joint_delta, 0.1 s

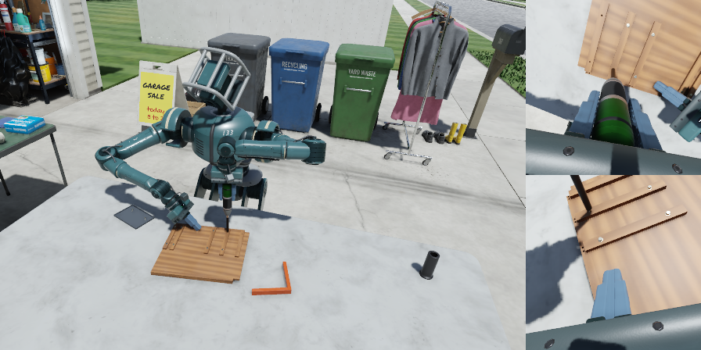R joints 72 40 -94 116 -96 39 -19, 370 22 30, 1 71 -70, 100 0 1, 0. L joints 114 45 -96 122 -69 90 -89, 354 145 194, 0 0 -100, 26 -97 0, 35. Torso joints 283. Base. Camera 1360 533 930, -83 -21 -51, -27 96 4

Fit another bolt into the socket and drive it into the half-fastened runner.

R497496496494496501501500 L496501498500495498499465 B500500500
